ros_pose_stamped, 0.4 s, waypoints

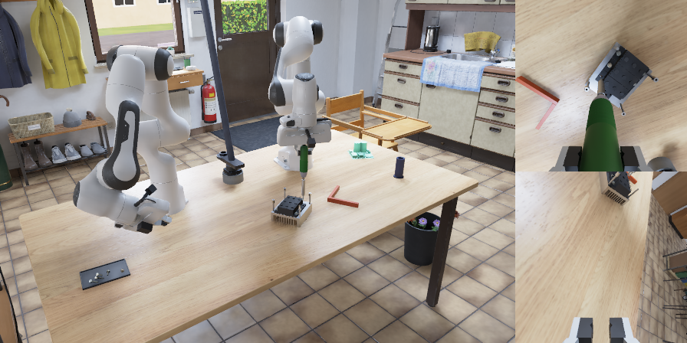R 440 -507 171, 15 82 -56, 72 29 62, 13. L 458 53 276, 2 -1 -100, -42 -91 0, 30. Camera 1548 -870 845, -76 50 -41, 56 83 -3
right_pose: {position: {x: 0.4399, y: -0.5065, z: 0.1707}, orientation: {x: -0.385, y: -0.794, z: -0.454, w: 0.124}}
right_gripper: {position: 0.0130}
left_pose: {position: {x: 0.4580, y: 0.0535, z: 0.2765}, orientation: {x: 0.977, y: -0.214, z: 0.013, w: 0.004}}
left_gripper: {position: 0.0304}

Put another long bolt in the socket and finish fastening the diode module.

right_pose: {position: {x: 0.4088, y: -0.6063, z: 0.1607}, orientation: {x: -0.192, y: -0.918, z: -0.347, w: 0.011}}
left_pose: {position: {x: 0.4581, y: 0.0534, z: 0.2705}, orientation: {x: 0.977, y: -0.214, z: 0.011, w: 0.004}}
left_gripper: {position: 0.0002}
